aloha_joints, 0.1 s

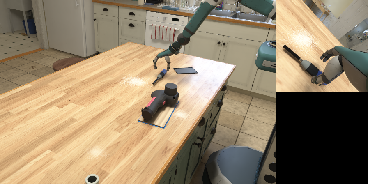R joints -7 58 94 -9 0, 676 86 66, 0 -1 -100, 99 12 0, 66, tips 15 6 124, 24 87 126, 6 88 126. Torso joints 698. Base. Camera 78 1395 653, 45 -76 -47, -85 -52 4
[-0.115, 1.014, 1.635, -0.153, -0.008, 0.69, 0.015, 0.006, 0.124, 0.024, 0.087, 0.126, 0.006, 0.088, 0.126, 0.698, 0.000, 0.000, 0.000]

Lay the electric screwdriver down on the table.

[-0.111, 0.944, 1.673, -0.129, -0.008, 0.93, 0.015, -0.006, 0.124, 0.024, 0.099, 0.126, 0.006, 0.099, 0.126, 0.698, 0.000, 0.000, 0.000]
